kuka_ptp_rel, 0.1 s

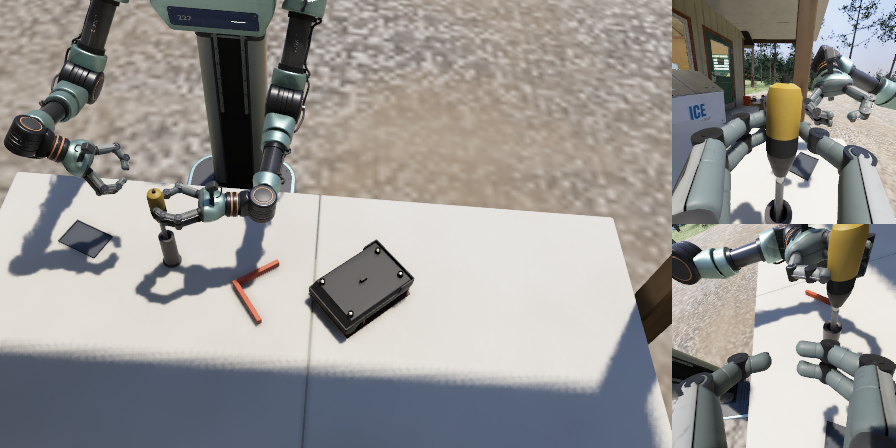R joints 27 19 87 78 -108 34, 521 -165 983, -7 82 -57, 97 -7 -22, 24, tips 0 -21 129, 12 20 130, -12 20 131. L joints 30 -8 60 88 -76 -1, 611 -66 997, 17 -98 9, -99 -17 1, 30, tips 0 23 144, 12 -25 146, -12 -25 146. Torso joints 718. Base. Camera 1479 285 2164, -59 4 -81, -3 100 7

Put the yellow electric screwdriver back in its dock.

R: GRIP(23.9)
L: PTP_REL {A1 0.56, A2 0.19, A3 -3.18, A4 0.84, A5 -0.04, A6 -2.71}
L: GRIP(15.1)
